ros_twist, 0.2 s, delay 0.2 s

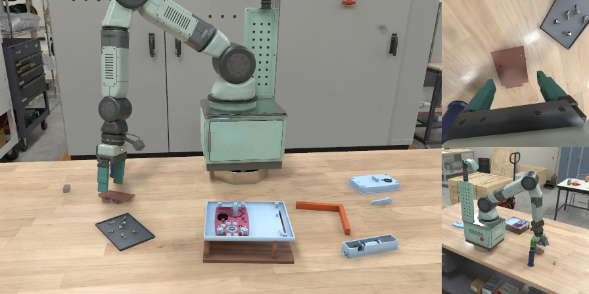R 150 -412 50, 16 -12 -98, 93 -31 19, 88. Camera 1257 -218 573, -93 11 -35, 11 99 1

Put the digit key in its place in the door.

twist: {linear: {x: 0.005, y: 0.008, z: -0.033}, angular: {x: 0.00, y: -0.02, z: 0.00}}
gripper: {position: 0.085}
